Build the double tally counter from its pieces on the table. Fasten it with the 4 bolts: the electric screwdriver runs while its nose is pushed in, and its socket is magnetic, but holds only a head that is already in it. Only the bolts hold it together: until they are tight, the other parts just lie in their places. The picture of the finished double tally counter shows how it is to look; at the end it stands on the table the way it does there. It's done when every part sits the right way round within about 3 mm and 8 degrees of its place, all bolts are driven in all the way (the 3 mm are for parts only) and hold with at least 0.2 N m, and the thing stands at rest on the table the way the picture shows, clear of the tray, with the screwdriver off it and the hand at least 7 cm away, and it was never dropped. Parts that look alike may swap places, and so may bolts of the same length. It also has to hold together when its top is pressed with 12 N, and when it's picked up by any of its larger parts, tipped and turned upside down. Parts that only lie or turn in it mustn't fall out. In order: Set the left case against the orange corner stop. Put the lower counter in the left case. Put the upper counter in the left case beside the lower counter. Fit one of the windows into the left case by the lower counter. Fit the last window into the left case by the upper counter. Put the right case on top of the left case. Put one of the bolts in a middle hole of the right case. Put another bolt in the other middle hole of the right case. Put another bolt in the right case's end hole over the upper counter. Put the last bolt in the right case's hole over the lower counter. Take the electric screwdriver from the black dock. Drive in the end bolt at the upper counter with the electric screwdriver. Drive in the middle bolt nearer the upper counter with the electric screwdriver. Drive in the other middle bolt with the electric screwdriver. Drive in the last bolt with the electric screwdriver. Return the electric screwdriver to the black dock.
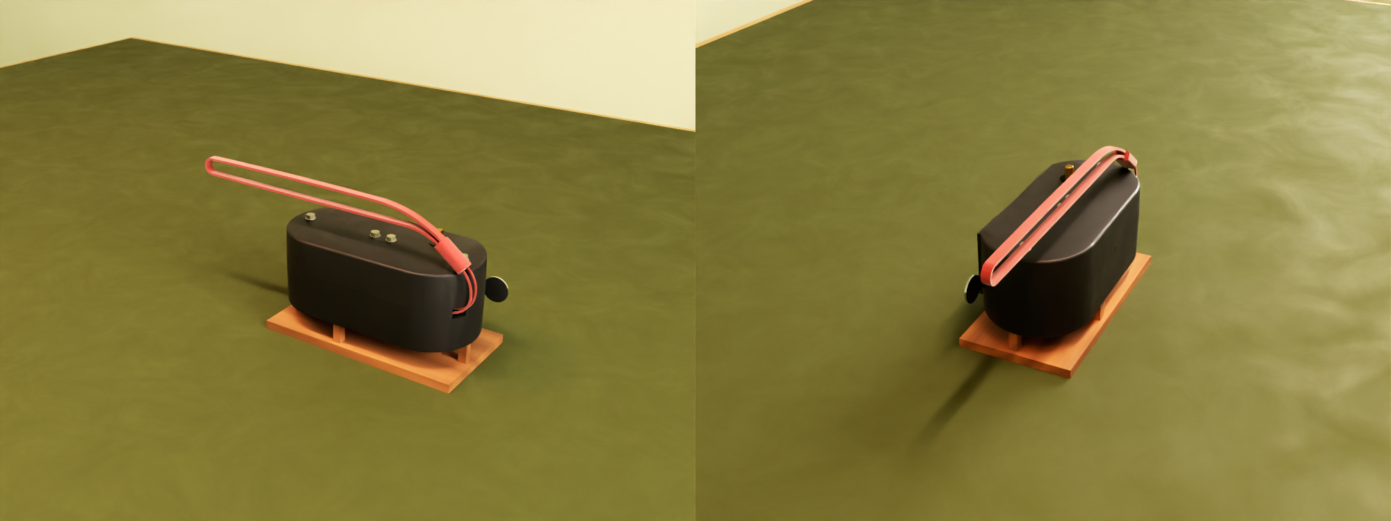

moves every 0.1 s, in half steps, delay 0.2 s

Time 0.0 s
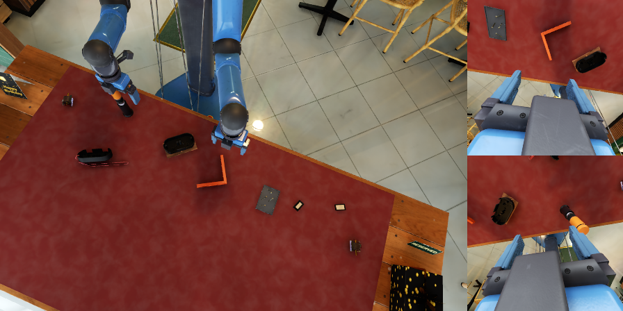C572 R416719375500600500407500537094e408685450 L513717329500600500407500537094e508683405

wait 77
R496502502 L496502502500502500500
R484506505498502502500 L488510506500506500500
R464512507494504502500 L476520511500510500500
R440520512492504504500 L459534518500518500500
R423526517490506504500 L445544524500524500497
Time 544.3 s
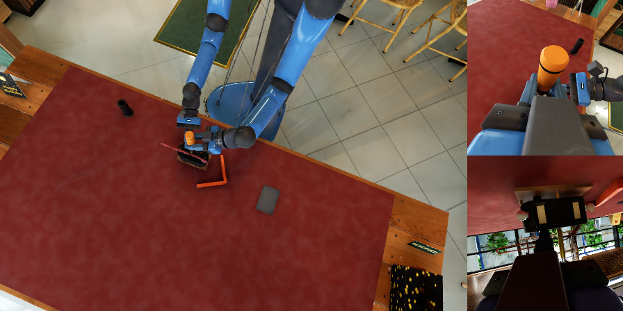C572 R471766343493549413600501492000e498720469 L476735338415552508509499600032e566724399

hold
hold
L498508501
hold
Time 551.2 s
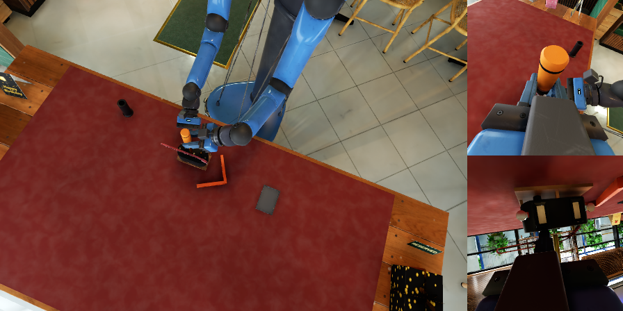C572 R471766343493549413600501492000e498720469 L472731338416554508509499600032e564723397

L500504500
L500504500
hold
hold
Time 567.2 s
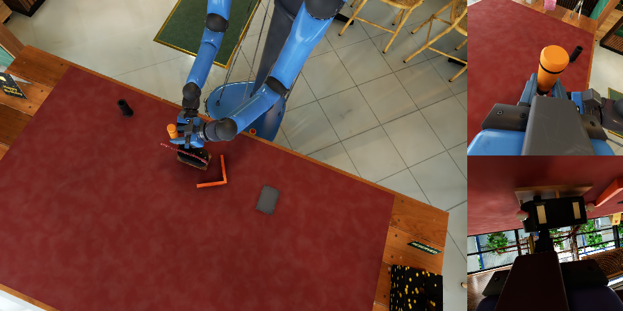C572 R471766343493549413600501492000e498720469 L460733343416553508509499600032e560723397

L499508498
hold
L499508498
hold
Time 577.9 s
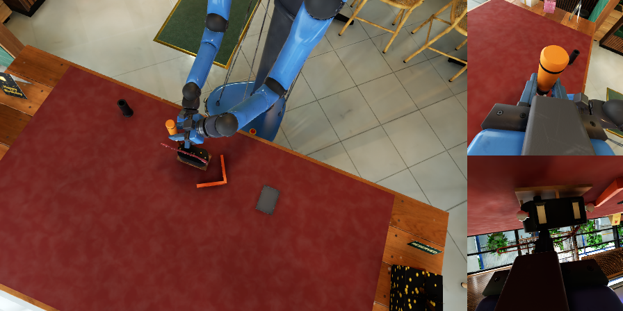C572 R471766343493549413600501492000e498720469 L460724343416554508509499600032e558722395

R503464527 L501484502
R504454540500500500534
R504448552
R504444556500500500533
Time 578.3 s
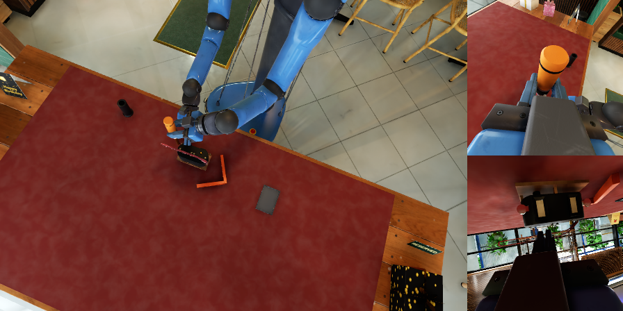C572 R471761346493549413600501492006e499722473 L460718343416554508509499600032e556721393

R503444554
R506446551500500500510
R507458541
R503472527
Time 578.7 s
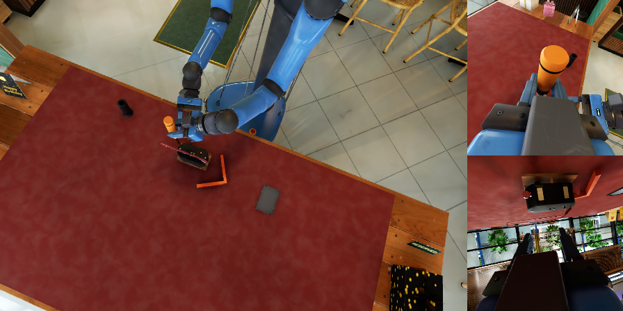C572 R472749358493549413600501492054e502724485 L460718343416554508509499600032e557721393

R501486513
R500494504
hold
hold
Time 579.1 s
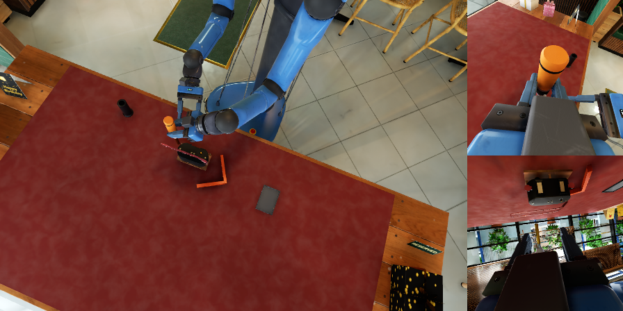C572 R473742365493549413600501492059e504725490 L460718343416554508509499600032e557721393

hold
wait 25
R499500503
R495500508502496503500
R487500517505490508500
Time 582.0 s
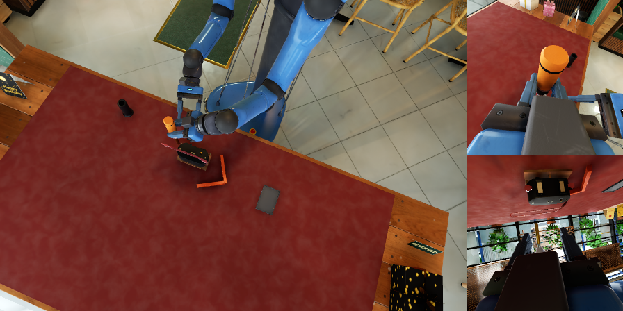C572 R472742365493549413600501492059e504725490 L460718343416554508509499600032e557721393

R480502529508484514500
R476502536512478519500
R473502540513476520500
R470502542513476520500
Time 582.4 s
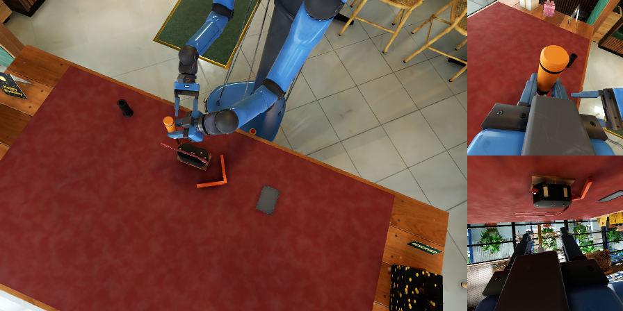C572 R469743369497553415600509502059e504725491 L460718343416554508509499600032e557721393

R471504544515474521500
R470502542515474521500
R470502542515476521500
R470502542515476521500 L498498504
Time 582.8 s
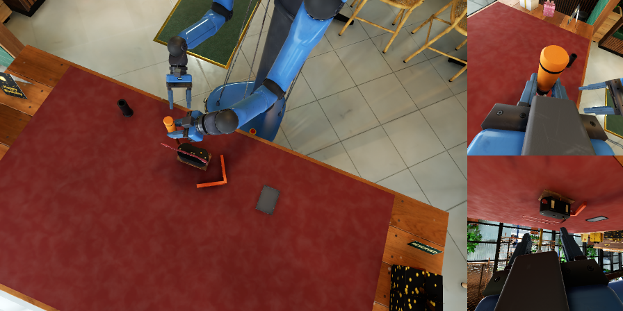C572 R463743379504562421594523523059e503725491 L460718343416554508509499600032e557721393

R470502542514476519500 L489498512500498500500
R468502543513476520500 L473498524
R467502545514476522500 L453502541500496500500
R467502545515476521500 L437502554500492500500
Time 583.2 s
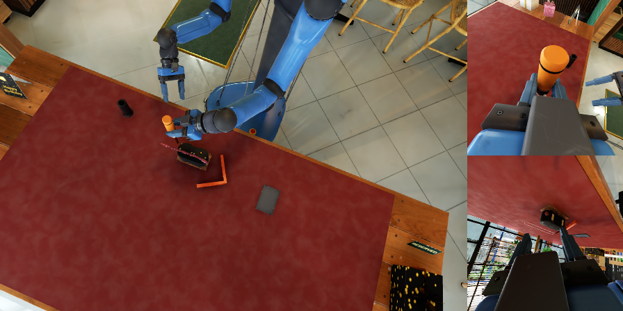C572 R456744388507571430584534543059e500725489 L458718344416554507508499600032e556721393

R468502543515476521500 L434504560501492502500
R467502545515476521500 L432502561499492503500
R465500543514476519500 L434502560498492501500
R467500542514476519500 L434502560500492500500
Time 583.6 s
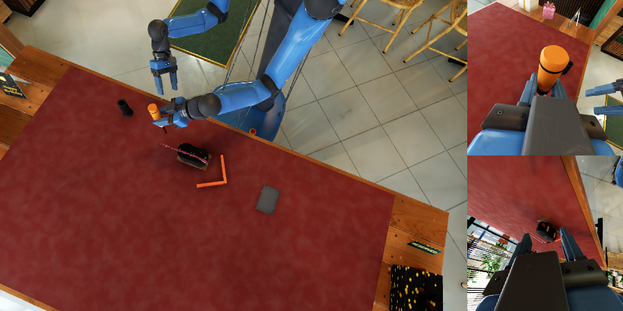C572 R448744398507579439567541562059e497724488 L444719356416554503503499600032e553721397

R468502543515476521500 L434504560501492502500
R468502543514476522500 L434506560501492502500
R467502545514476522500 L432504561500492500500
R468502546515476521500 L430502562498492501500
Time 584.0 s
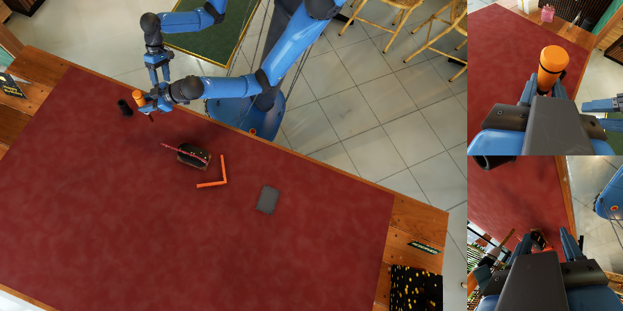C572 R441745408505586450548542577059e494724486 L429721369416554497496499600032e547720400

R467500545515474521500 L429504563499492503500
R467500545514474519500 L429504561501492502500
R467500545514476519500 L433500556500492500500
R465500543514476522500 L444498549500492500500
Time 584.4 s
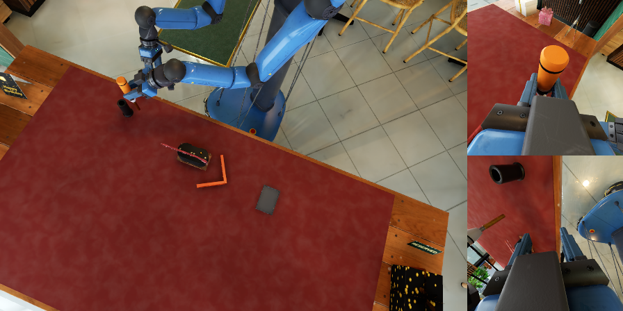C572 R433745418500592460525539589059e492723486 L413723383416554492490499600032e538717404

R465500543514476522500 L461498536
R465498543515476521500 L478498521499498503500
R464498541515476521500 L491496508
R464498541514476522500 L500496500500498500500
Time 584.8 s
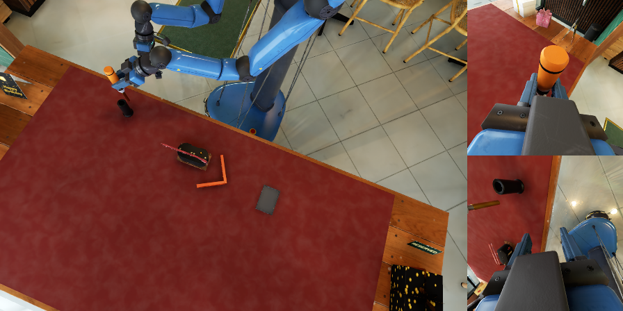C572 R425745428492595469501531595059e491723486 L402723392417554488486499599032e528713408

R464498541514476522500
R464500541515476521500
R467500542515476521500
R467500542513476520500
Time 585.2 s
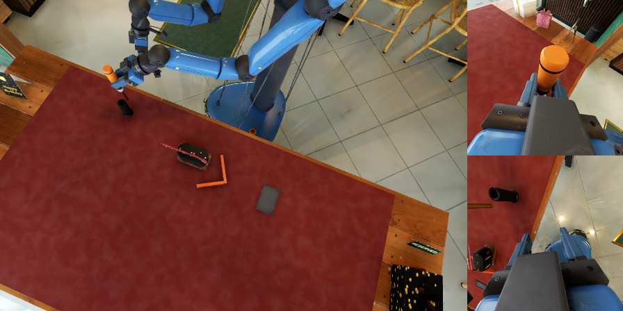C572 R417745437481595477479519596059e490723487 L401723393417554487485499599032e527712408

R469498541513476520500
R473498536512480519500
R482498523508486514500
R490498514505492508500
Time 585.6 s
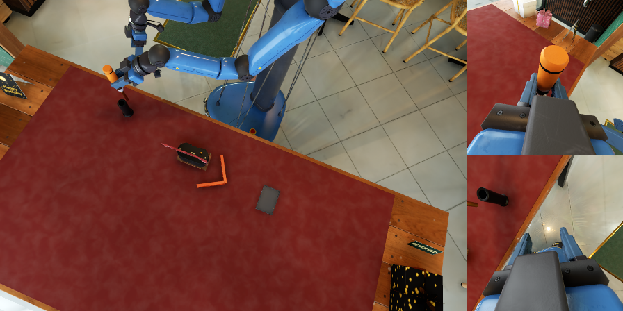C572 R410745446471594482460505591059e491724489 L401723393417554487485499599032e527712408

R495498508
hold
hold
hold
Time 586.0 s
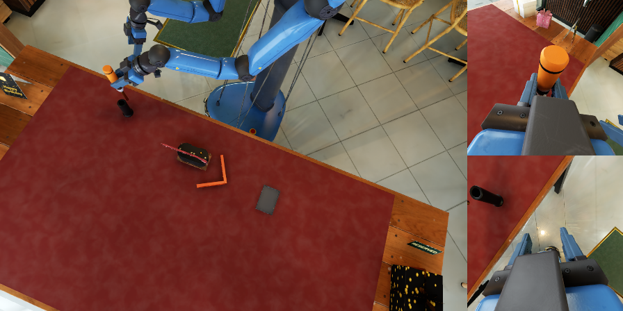C572 R408745449467593483455500589059e492724490 L401723393417554487485499599032e527712408

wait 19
L498498501
L491498501
L481502500
L470506497
L470510497
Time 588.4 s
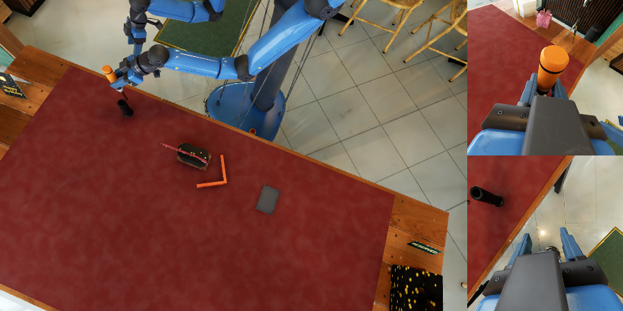C572 R408745448467593483455500589059e492724490 L400723393417554487485499599032e527712408

L480514498
L490520499
L500526500
L503532501
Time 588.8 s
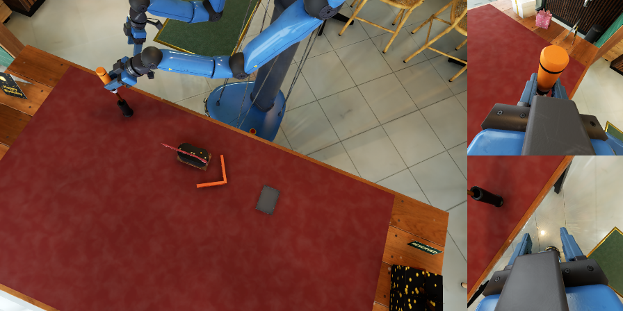C572 R407745448467593483455500589059e492724490 L394726392417554487485499599032e522709408

L504538500
L503542501
L501546502
L501544502
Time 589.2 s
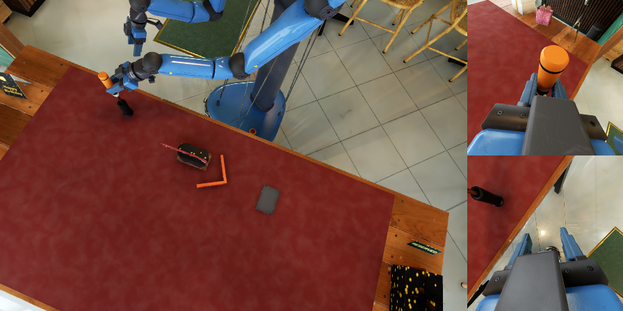C572 R408745448467593483455500589059e492724490 L394734392417554487485499599032e523709408

L503540501
L503532501
L503524501
L500516500
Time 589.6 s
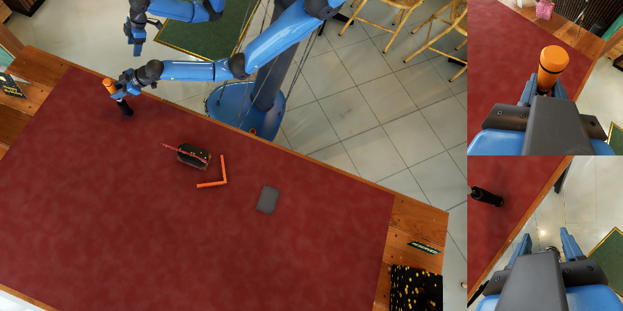C572 R408745448467593483455500589059e492724490 L394744392417554487484499599032e523709408

L500512500
L502508499
L503508501
L503506501
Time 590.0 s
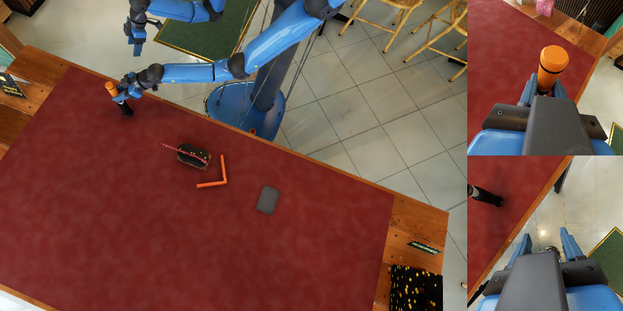C572 R408745448467593483455500589059e492724490 L394749392417554487484499599032e522709408

L501504502
hold
L501500502
hold
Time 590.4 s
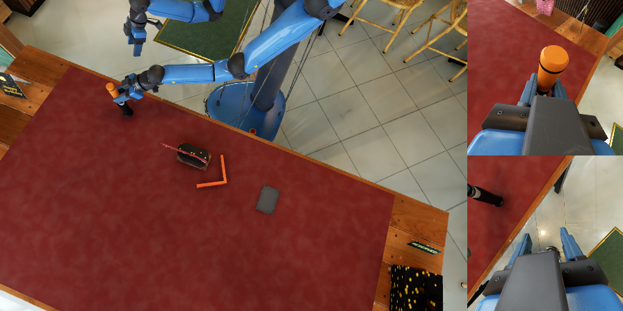C572 R408745448467593483455500589059e492724490 L394750392417554487484500599032e522709408

hold
hold
L501500502500500500530
hold
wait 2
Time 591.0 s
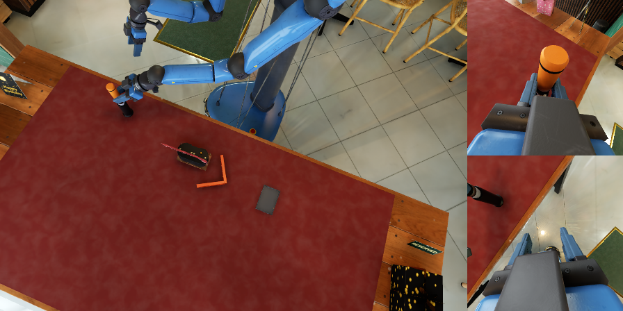C572 R408745448467593483455500589059e492724490 L394751392417553487484500599032e522709408

hold
L502500499
hold
hold
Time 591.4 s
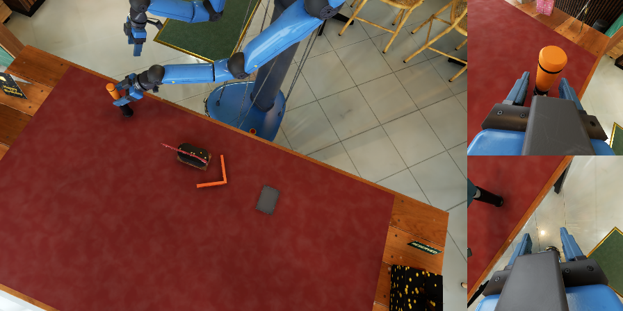C572 R408745449467593483455500589059e492724490 L394751392417554487484500599062e522709408

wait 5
L506496501
L511492503
L521488503
L528482504
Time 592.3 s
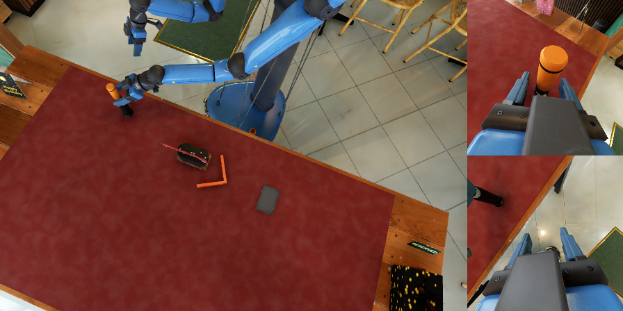C572 R408745449467593483455500589059e492724490 L395750392417554487484500599062e523709408

L539476506
L546470509
L550468509
L548468505
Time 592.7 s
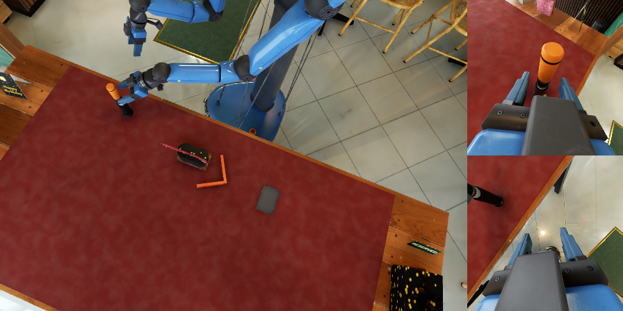C572 R408745449467593483455500589059e492724490 L401747393417554487484500599062e530714409

L535476504
L521486503
L508494502
hold
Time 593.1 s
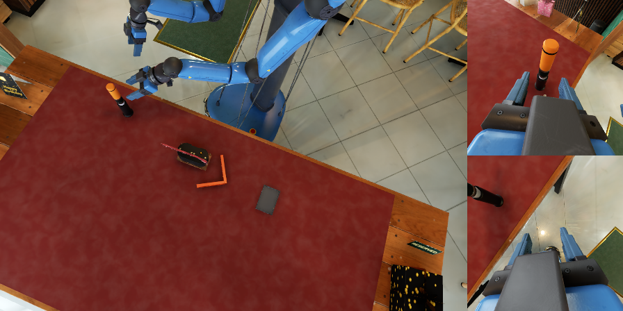C572 R408745449467593483455500589059e492724490 L411740394417554487484500599062e539718410

hold
hold
hold
hold
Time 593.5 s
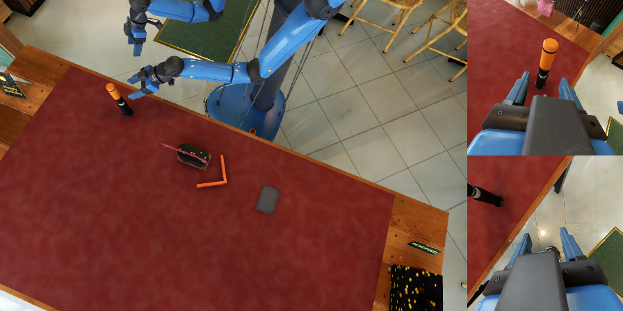C572 R408745449467593483455500589059e492724490 L412740395417554487484500599062e540719410

hold
hold
hold
hold
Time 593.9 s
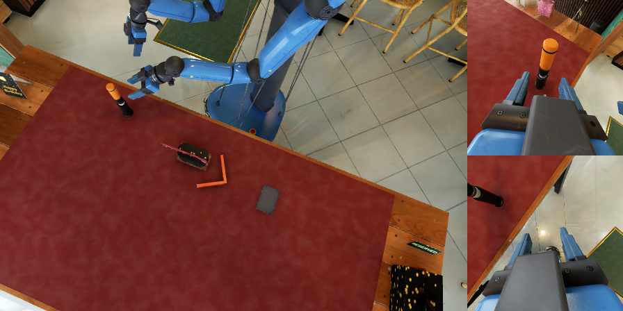C572 R408745449467593483455500589059e492724490 L412740395417554487484500599062e540719410

hold
hold
hold
hold
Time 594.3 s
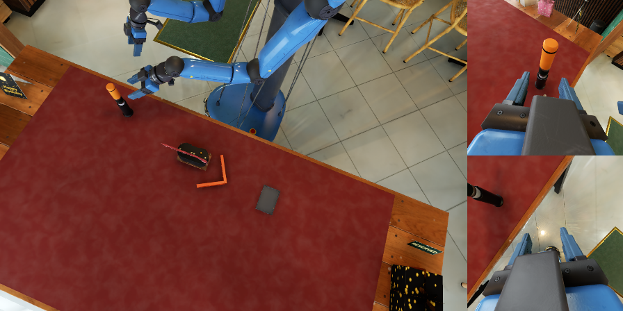C572 R408745449467593483455500589059e492724490 L412740395417554487484500599062e540719410

done
